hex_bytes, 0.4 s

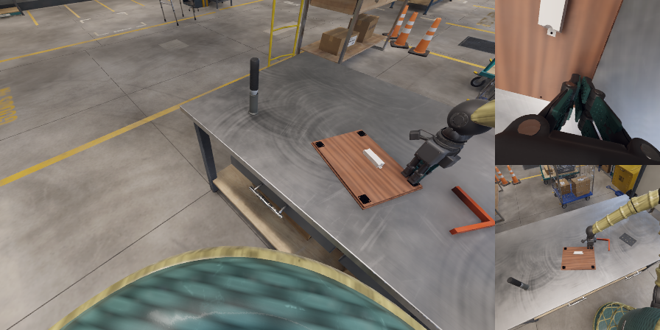R 548 534 403, 0 100 0, 95 0 33, 5. Camera 564, 0 77 64, 100 0 0

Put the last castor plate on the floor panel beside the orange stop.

8088047FE800800800D64
